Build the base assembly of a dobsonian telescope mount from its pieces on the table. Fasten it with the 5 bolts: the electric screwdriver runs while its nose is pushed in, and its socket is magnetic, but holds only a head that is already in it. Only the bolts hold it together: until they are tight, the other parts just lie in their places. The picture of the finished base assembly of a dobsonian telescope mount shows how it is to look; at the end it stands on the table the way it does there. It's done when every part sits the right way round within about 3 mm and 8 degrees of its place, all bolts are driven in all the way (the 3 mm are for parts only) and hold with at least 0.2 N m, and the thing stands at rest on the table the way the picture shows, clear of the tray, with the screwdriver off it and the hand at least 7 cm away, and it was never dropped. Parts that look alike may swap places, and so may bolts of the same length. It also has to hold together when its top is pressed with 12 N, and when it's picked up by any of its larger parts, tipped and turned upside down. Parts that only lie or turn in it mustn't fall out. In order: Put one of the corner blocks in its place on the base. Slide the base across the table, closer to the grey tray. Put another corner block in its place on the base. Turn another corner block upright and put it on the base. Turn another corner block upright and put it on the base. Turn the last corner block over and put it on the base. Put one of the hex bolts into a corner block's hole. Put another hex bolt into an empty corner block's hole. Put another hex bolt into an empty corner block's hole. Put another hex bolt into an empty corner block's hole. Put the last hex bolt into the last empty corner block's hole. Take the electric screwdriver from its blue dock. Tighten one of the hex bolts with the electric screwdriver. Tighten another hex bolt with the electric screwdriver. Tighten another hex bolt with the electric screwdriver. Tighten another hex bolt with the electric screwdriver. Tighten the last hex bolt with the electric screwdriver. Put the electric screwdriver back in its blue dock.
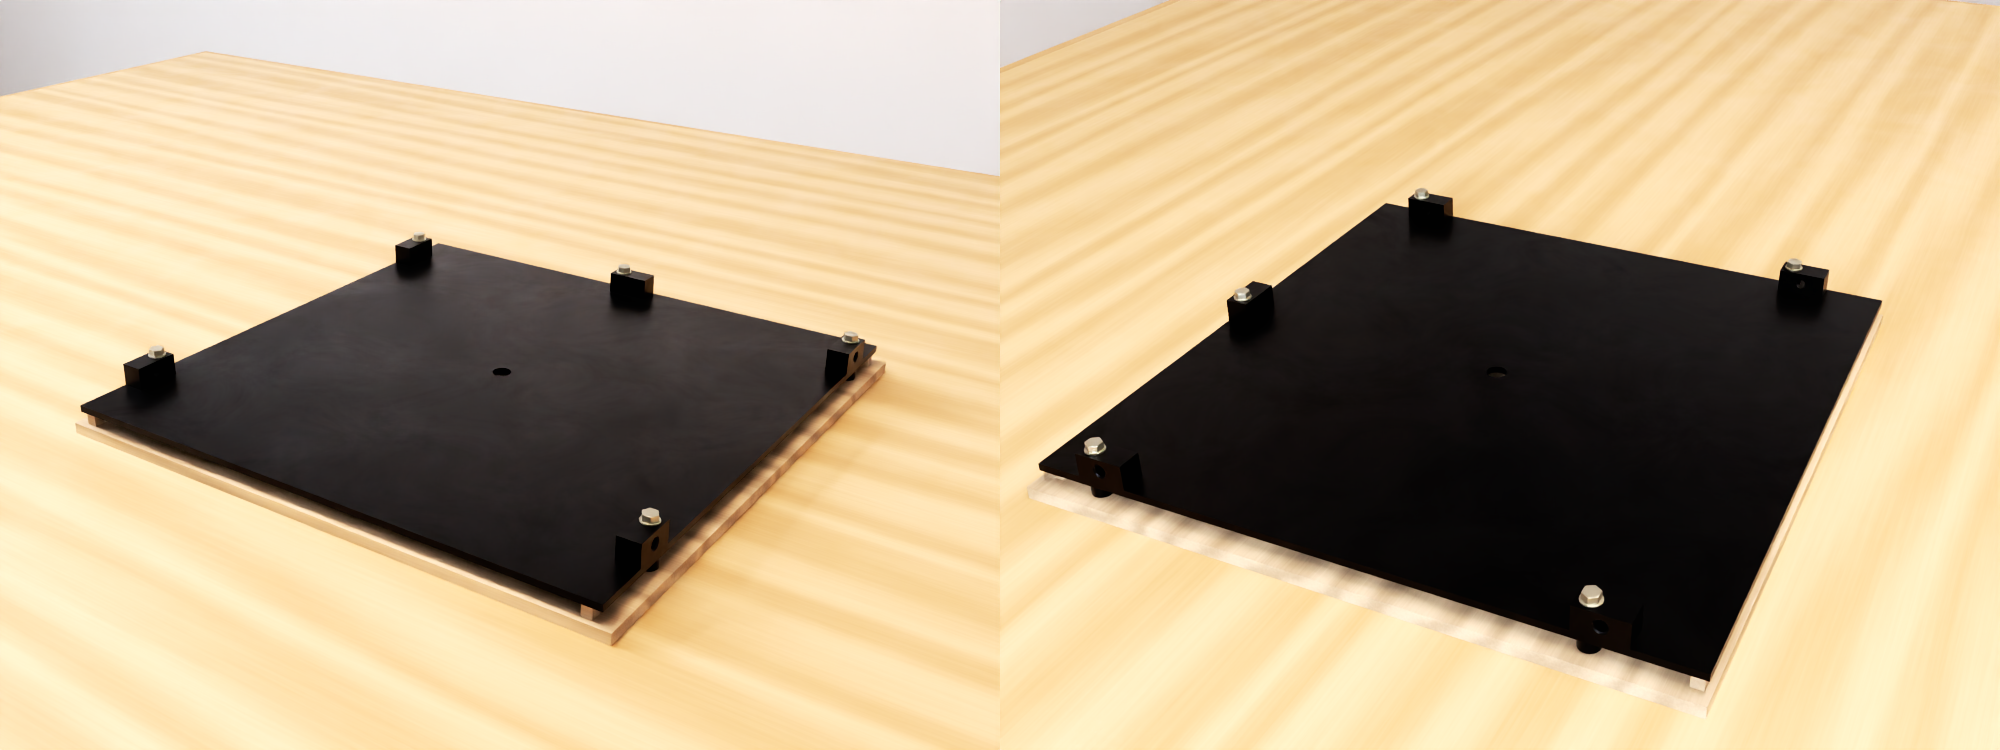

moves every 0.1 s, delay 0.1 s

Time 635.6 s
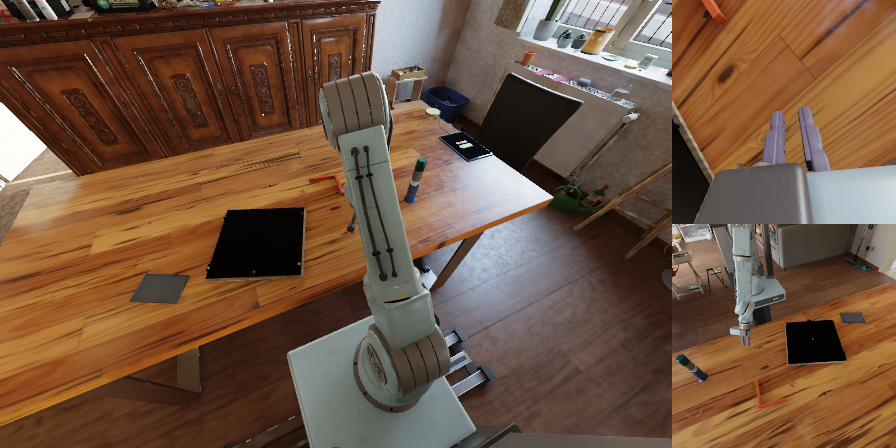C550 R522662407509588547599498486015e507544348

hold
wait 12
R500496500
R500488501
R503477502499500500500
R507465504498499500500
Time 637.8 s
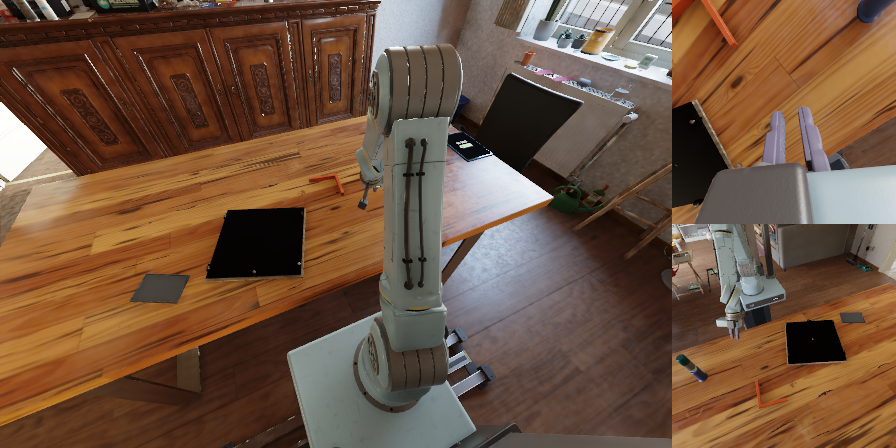C550 R530639411506591541599498490018e527532336

R535474523490495501500
R537478524490494501500
R539481526490494501500
R541484526489494501500
R541488525489494500500
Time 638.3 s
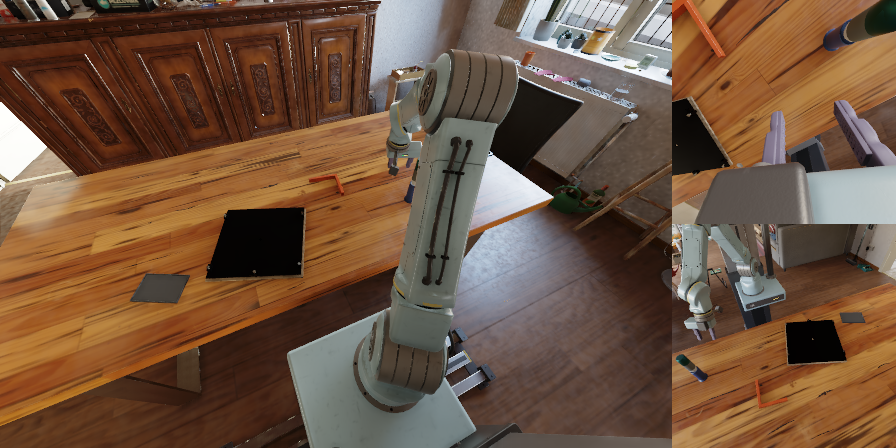C550 R550625424501597525600499500050e544536340

R541492525489494500500
R539498525489495500500
R534503523490495499500
R525508517493496499500
R516510510496498499500
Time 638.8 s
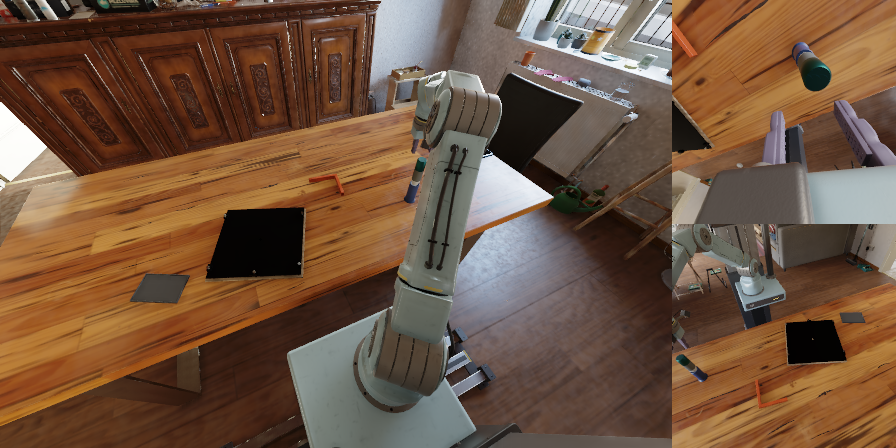C550 R571621437500600504599500511050e555554356

R509507505
hold
R500500500500500500500
hold
hold
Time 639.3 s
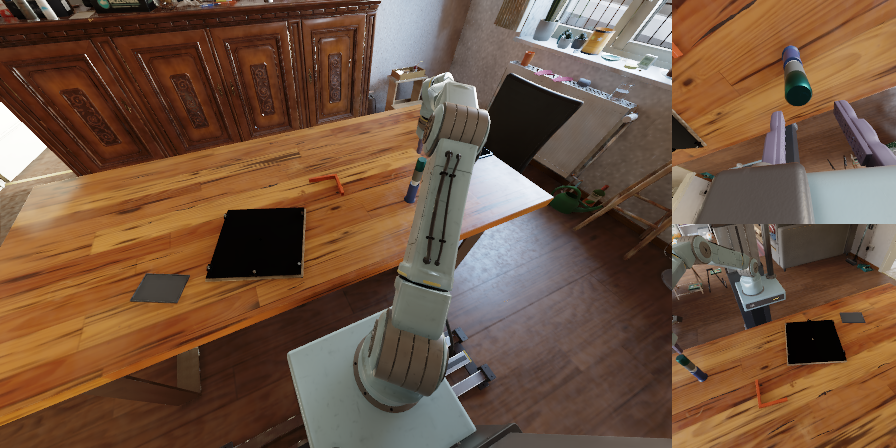C550 R576624440500600501599500513050e557561361

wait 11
R500502500
R499509500
R499517500
R499523500
R500527500
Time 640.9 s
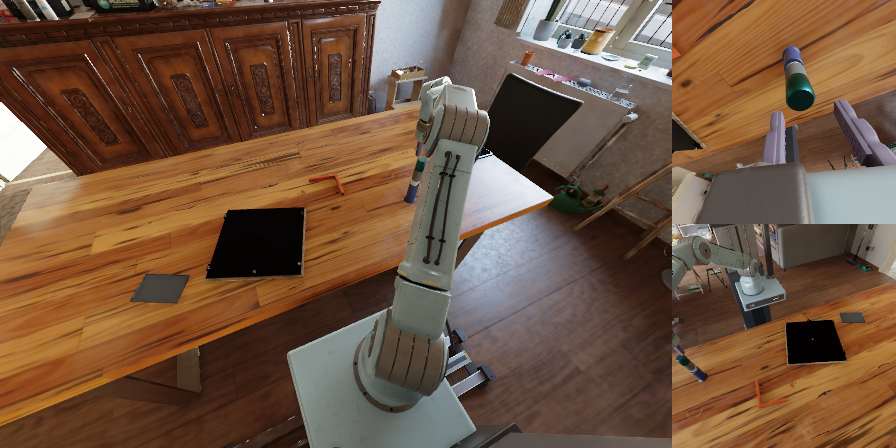C550 R575628440500600501599500513050e557561361

R500529500
R500528500
R500524500
R500520501
R500514501
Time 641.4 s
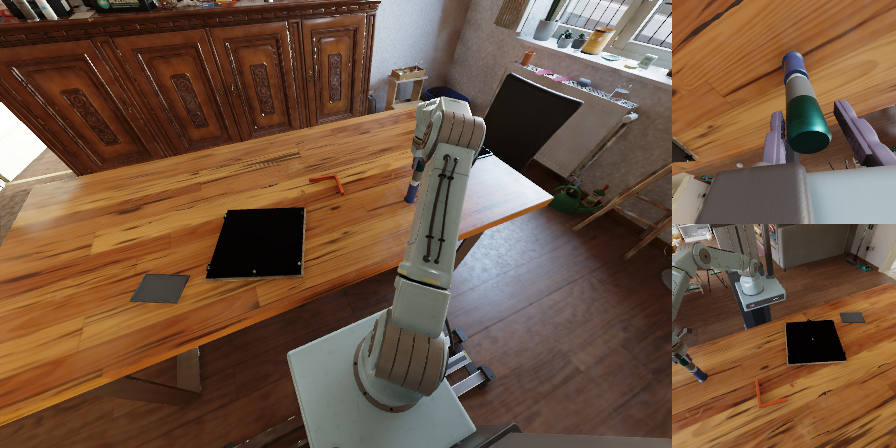C550 R575642440500600501599500513050e558566364

R500508501
R501503500
R503501500
hold
hold
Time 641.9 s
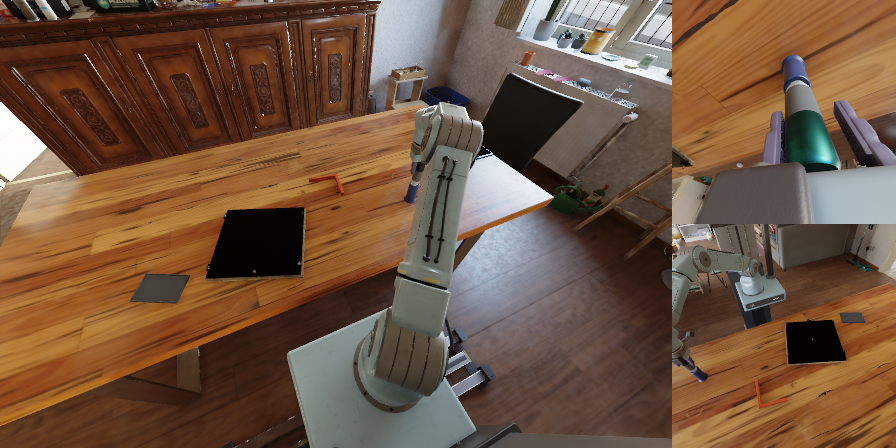C550 R576647440500600501599500513050e559568365

R500500500500500500460
R500500500500500500460
R500500500500500500460
R500500500500500500490
R501500500500500500490
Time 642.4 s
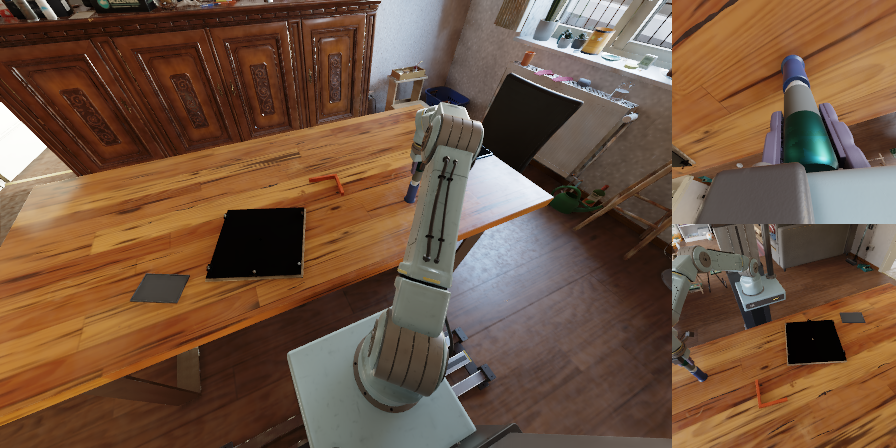C550 R576646440500600501599500513035e559568365

R501500500500500500490
R500499500
R500496500
R500490500
R500479500
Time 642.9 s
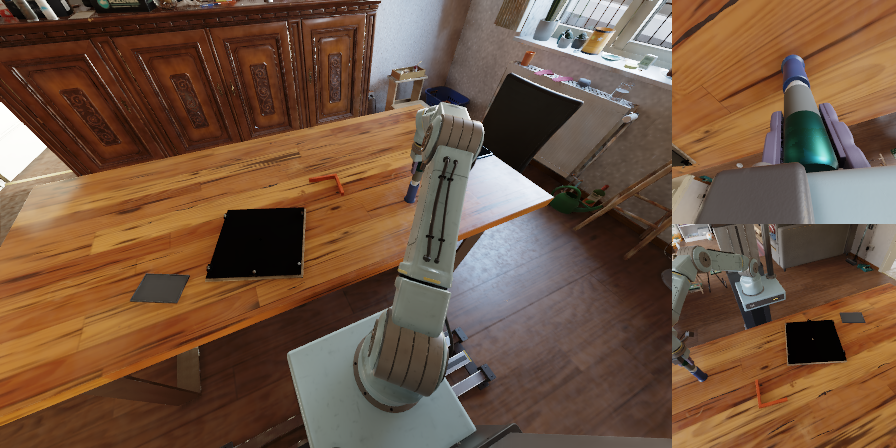C550 R576646440500600501599500513035e559568365

R500470500
R500466500
R500466500
R501465500
R502466500
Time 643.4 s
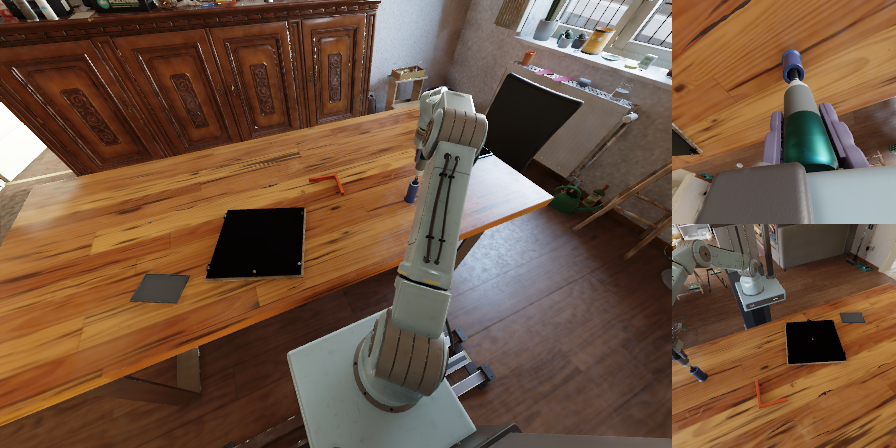C550 R576632440500600501599500513035e557563362

R501470500
R501477501
R500488501
R500496500
hold
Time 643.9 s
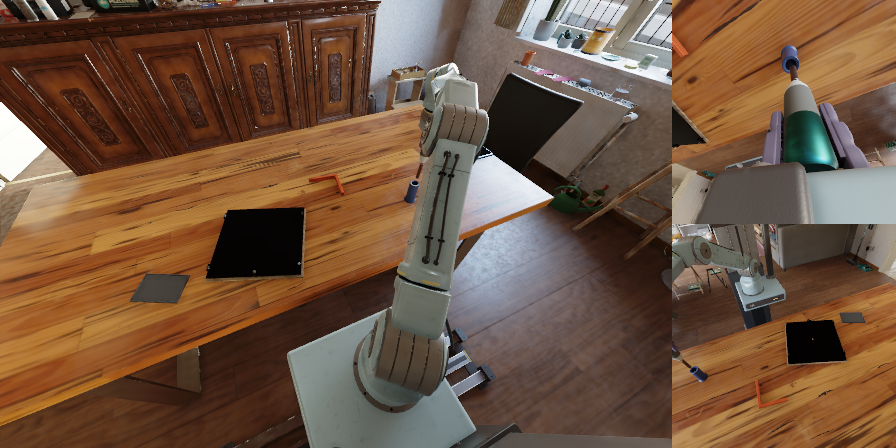C550 R576618440500600501599500513035e556561361

hold
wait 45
B500502500
B500509500
B500520500
B500532500
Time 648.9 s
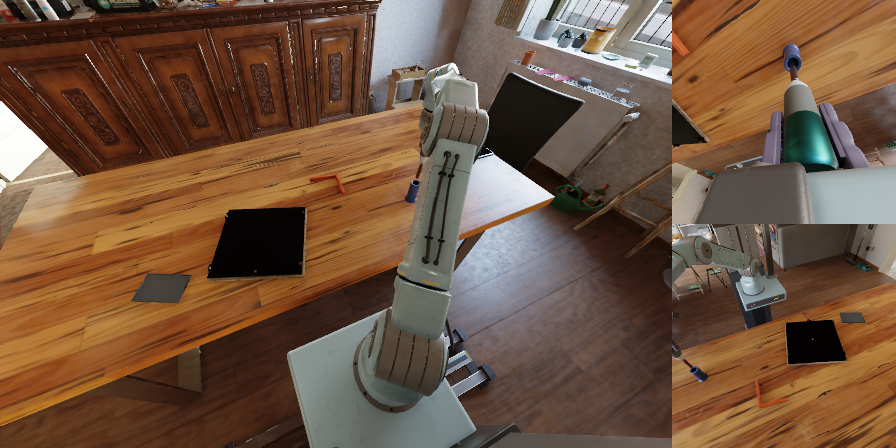C550 R576619440500600501599500513035e557561361

B500542501
B500549501
B499556500
B499561500
B500564501
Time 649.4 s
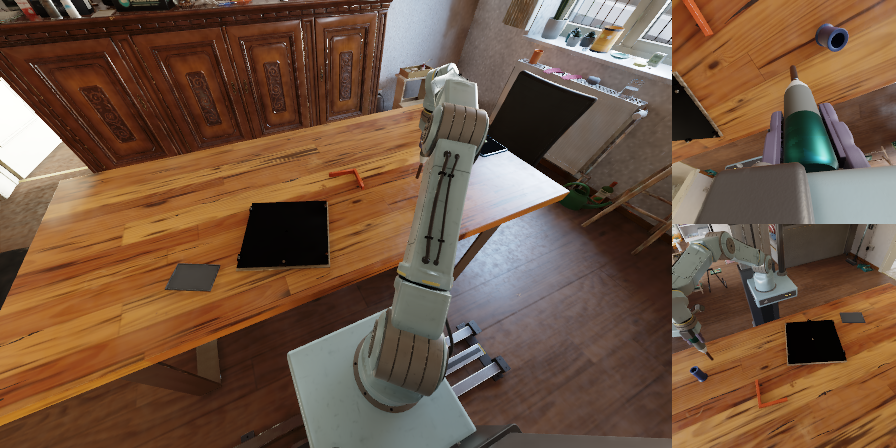C550 R576618440500600501599500513035e559561362

B500564501
B500564500
B500559500
B500555500
B500548501
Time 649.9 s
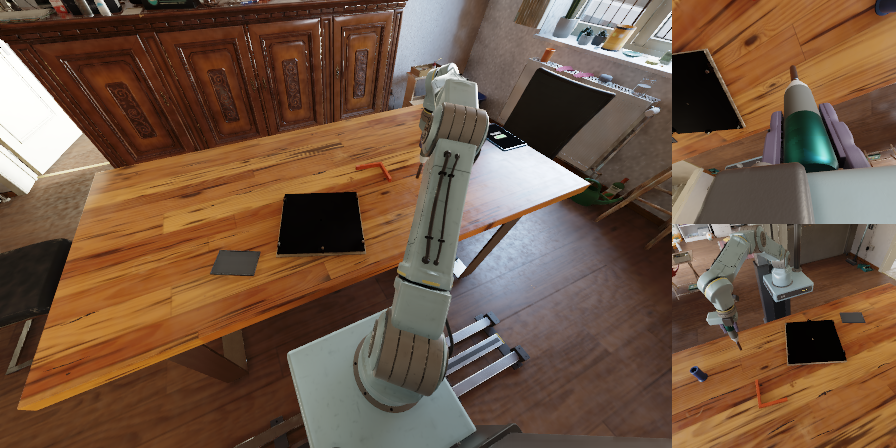C550 R576618440500600501599500513035e559561362

B499539501
B500530500
B501519500
B500508500
hold
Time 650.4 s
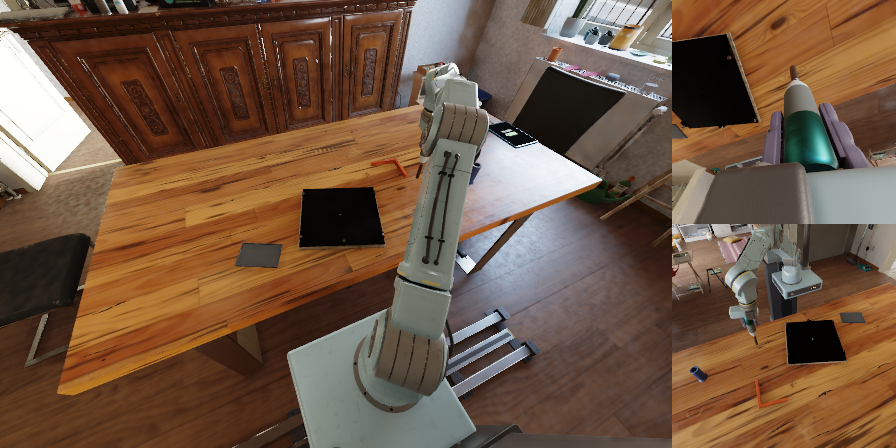C550 R577618440500600501599500513035e557561361

hold
hold
hold
hold
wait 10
R491501501
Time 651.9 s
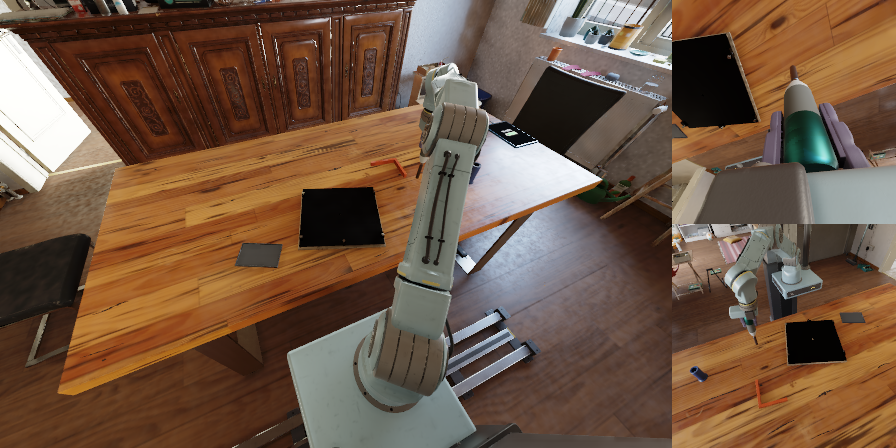C550 R576618440500600501599500513035e556561361

R480503502
R466505503
R457507504
R452509504
R450511504
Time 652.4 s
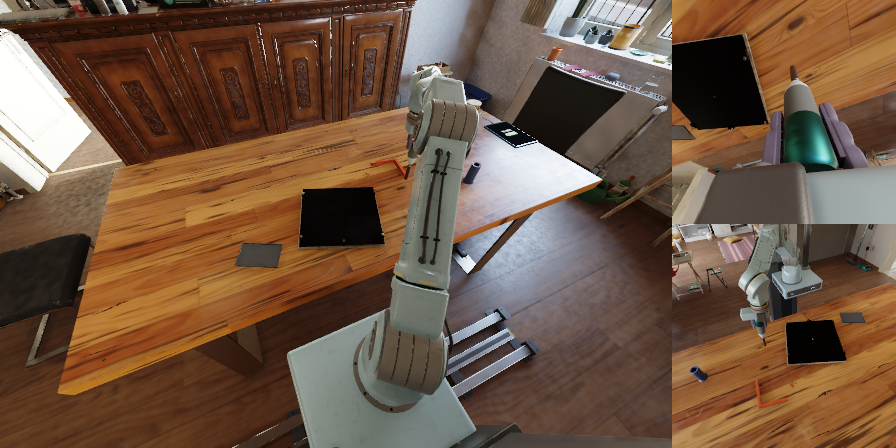C550 R563621442500600501599500513035e550559362

R453512505
R457514505
R466514504
R477514502
R489509501
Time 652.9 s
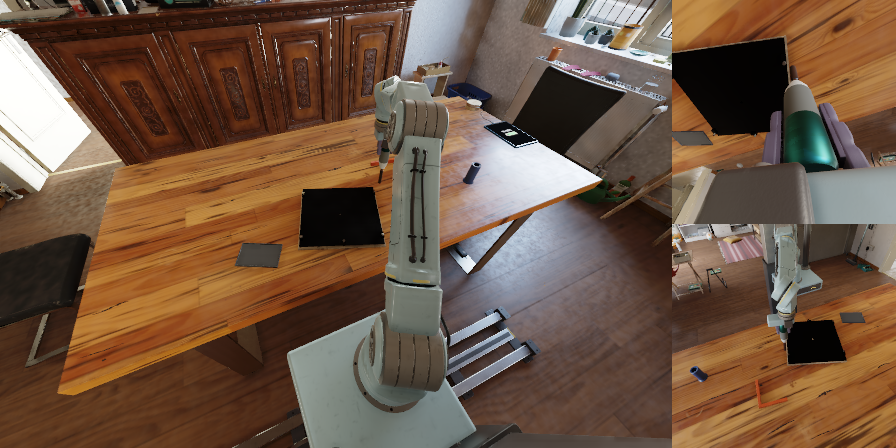C550 R540628444500600501599500513035e538560364

R496504500
R499499500
hold
hold
hold
